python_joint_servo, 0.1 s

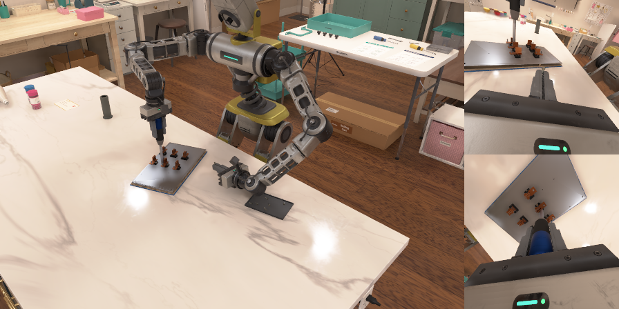R joints 89 25 -91 94 -91 88 -19, 452 -64 924, 1 2 -100, 100 -4 1, 31. L joints 51 57 -95 82 -7 64 -131, 360 150 816, -9 -99 -13, -100 9 0, 2. Torso joints 392. Base. Camera 1246 1035 1683, -62 -56 -54, -67 74 0
right.servo_j([1.551, 0.433, -1.589, 1.636, -1.591, 1.528, -0.323])
right.gripper.move(0.031)
left.servo_j([0.887, 0.993, -1.660, 1.437, -0.116, 1.110, -2.279])
left.gripper.move(0.002)
torso.move(0.392)
base.move(0.000, 0.000, 0.000)

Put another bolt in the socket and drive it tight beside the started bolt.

right.servo_j([1.546, 0.432, -1.591, 1.632, -1.591, 1.525, -0.317])
right.gripper.move(0.000)
left.servo_j([0.888, 0.993, -1.661, 1.436, -0.116, 1.110, -2.277])
left.gripper.move(0.000)
